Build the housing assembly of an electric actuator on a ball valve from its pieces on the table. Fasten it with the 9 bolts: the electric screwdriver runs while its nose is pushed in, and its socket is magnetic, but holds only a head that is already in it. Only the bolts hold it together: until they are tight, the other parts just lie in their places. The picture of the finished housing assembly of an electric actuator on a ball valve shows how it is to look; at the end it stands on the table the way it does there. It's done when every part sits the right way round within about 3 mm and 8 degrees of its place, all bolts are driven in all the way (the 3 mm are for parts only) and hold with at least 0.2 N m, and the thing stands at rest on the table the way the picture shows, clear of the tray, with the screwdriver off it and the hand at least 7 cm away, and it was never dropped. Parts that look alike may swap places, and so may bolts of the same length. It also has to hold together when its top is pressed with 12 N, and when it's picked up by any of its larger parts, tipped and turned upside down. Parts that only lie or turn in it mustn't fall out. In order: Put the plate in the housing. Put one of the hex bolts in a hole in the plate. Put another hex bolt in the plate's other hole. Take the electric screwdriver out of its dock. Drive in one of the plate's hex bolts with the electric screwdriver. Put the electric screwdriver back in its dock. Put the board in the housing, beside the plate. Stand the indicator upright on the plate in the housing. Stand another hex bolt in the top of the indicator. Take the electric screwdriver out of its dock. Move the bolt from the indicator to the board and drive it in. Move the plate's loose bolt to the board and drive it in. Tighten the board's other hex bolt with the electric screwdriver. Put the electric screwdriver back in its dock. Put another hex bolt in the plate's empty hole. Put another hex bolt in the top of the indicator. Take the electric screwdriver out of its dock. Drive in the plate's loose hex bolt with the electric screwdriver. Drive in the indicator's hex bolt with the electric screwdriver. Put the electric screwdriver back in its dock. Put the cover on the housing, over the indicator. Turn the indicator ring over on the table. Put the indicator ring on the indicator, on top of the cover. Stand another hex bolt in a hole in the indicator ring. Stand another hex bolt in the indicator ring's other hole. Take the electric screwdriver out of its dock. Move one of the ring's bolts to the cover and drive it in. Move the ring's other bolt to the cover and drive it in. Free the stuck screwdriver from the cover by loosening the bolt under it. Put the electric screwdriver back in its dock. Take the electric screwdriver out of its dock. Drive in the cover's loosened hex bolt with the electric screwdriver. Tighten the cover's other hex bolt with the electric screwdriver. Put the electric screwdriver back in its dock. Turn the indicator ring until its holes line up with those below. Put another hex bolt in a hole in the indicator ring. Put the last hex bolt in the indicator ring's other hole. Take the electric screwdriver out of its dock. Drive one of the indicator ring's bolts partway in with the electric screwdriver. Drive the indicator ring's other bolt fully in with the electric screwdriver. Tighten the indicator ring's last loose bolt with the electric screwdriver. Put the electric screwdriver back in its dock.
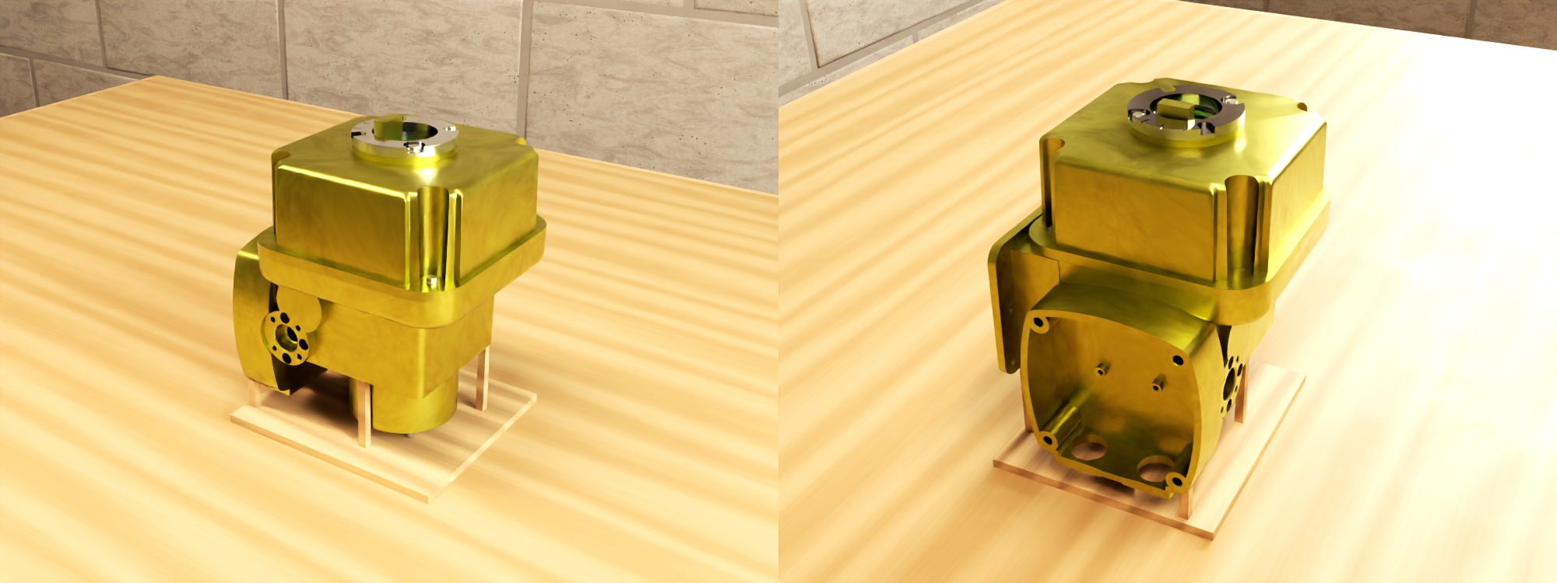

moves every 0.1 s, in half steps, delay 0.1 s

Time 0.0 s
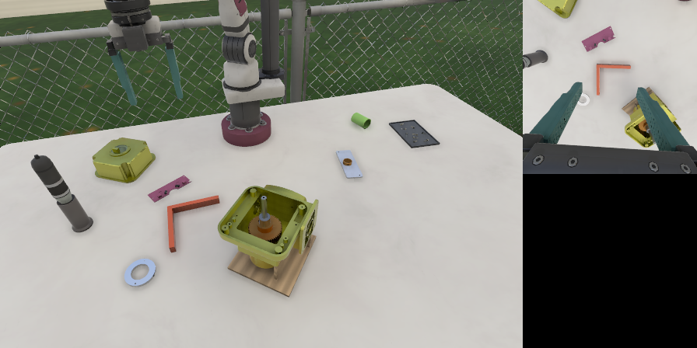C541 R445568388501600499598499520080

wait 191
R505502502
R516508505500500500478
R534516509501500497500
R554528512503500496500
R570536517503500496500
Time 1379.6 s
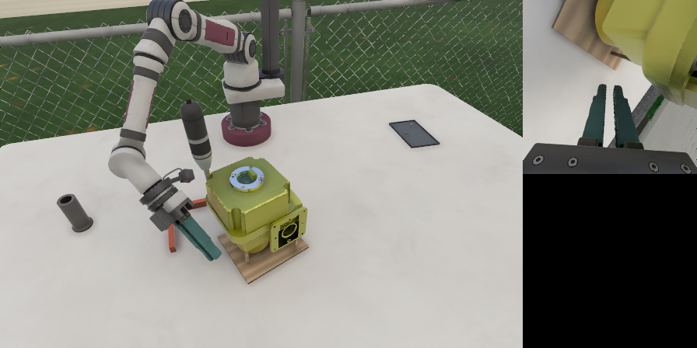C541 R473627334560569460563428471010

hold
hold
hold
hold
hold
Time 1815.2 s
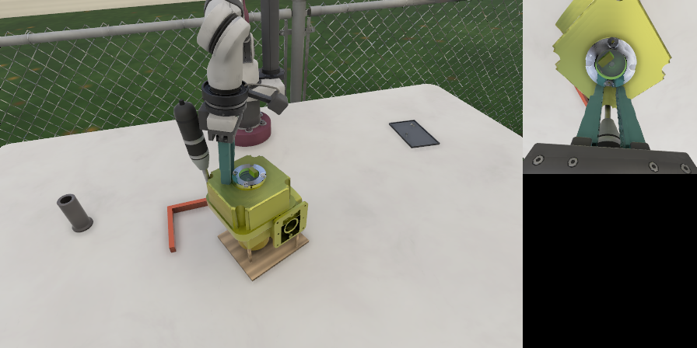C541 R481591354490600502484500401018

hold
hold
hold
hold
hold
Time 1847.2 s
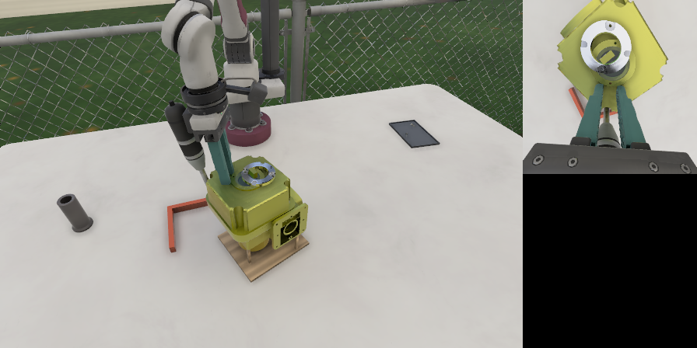C541 R481591354509600498484500401019

hold
hold
hold
hold
hold
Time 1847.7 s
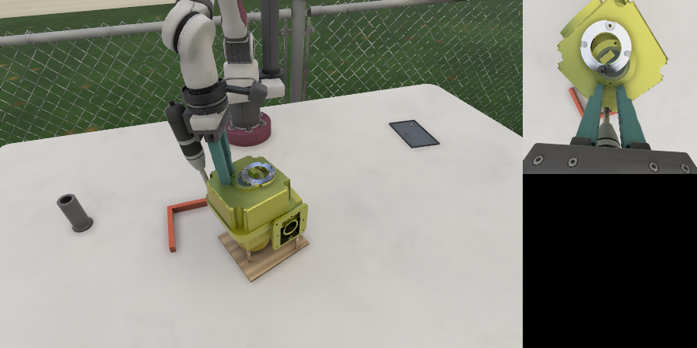C541 R481591354509600498484500401019

hold
hold
hold
hold
hold
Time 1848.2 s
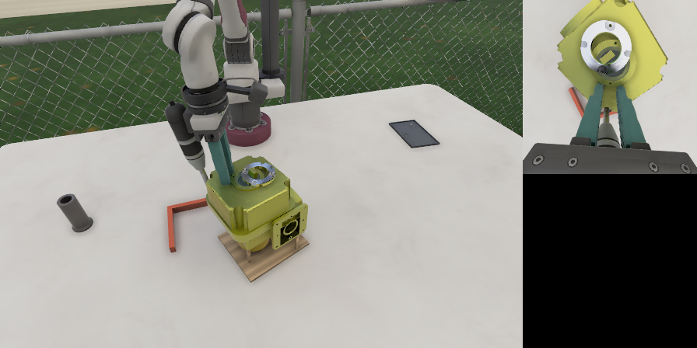C541 R481591354509600498484500401019

hold
hold
hold
hold
hold
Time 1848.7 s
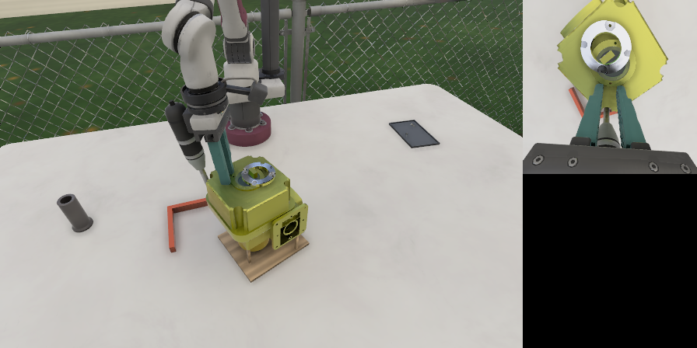C541 R481591354509600498484500401019

hold
hold
hold
hold
hold
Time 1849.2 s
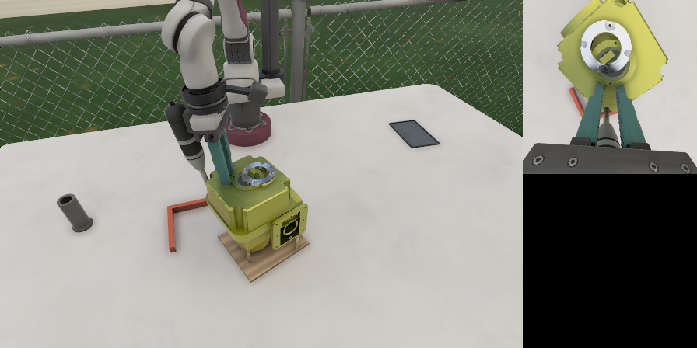C541 R481591354509600498484500401019

hold
hold
hold
hold
hold
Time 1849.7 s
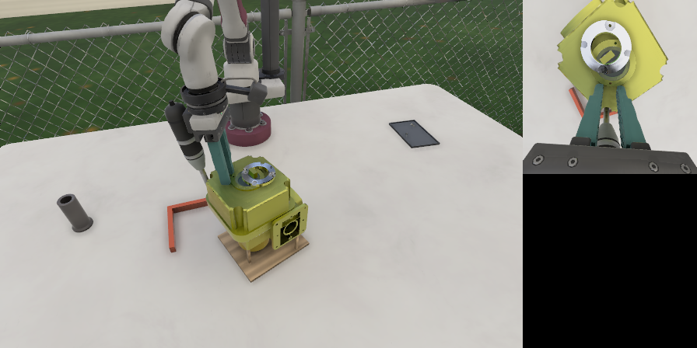C541 R481591354509600498484500401019

hold
hold
hold
hold
hold
